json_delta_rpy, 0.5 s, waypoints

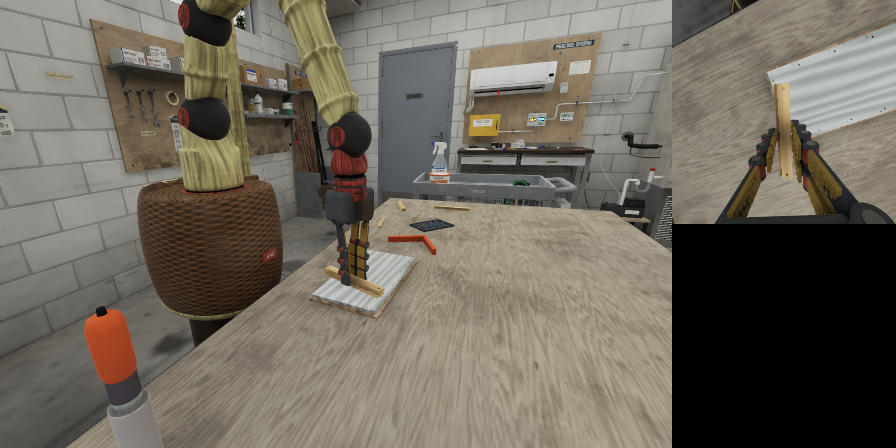R 496 -103 853, 0 -1 -100, 37 93 -1, 22. Base. Camera 720 -636 1141, -41 86 -29, 91 42 -3

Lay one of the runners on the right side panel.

{"arm": {"position": {"x": -23.1, "y": 63.0, "z": -30.1}, "rotation": {"roll": 0.4, "pitch": 0.1, "yaw": 16.8}, "grip": 0.12}}
